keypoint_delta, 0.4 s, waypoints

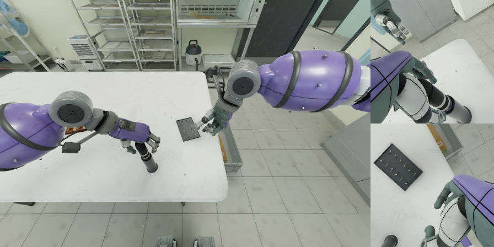R 50 358 264, -71 66 -26, 56 74 36, 22, tips 17 21 106, 17 72 107, 7 44 74, -10 40 66. L -144 385 205, 0 100 0, -99 0 -16, 52, tips 15 -14 124, 24 -80 125, 6 -81 125, -10 -40 66. Base. Head 0 50. Camera 1308, 0 77 64, 100 0 0

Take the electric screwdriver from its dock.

R500500500497497498503503502t500500500i500501501m500500500r500501499 L500500500510501502491501499t500495500i500504500m500505500r500500500 B500500500
